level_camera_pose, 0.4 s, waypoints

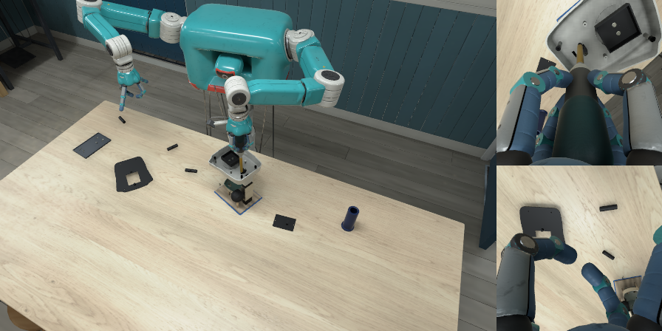R -462 780 1088, 0 100 0, 96 0 -30, 12, tips 0 -12 111, 96 0 109, 0 13 112, -95 0 109. L -36 763 789, 2 100 1, -80 1 60, 22, tips 0 20 122, 17 0 122, 0 -16 122, -18 0 123. Base. Camera 1079, -1 74 67, 100 1 0
R384695522500600500596500470012t500500500i500500500m500500500r500500500 L491691447502600501420501560022t500500500i500500500m500500500r500500500 B500500500

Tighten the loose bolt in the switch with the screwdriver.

Rr499500499 L491692447502600501420501560008t500477486i469500478m500533475r534500477
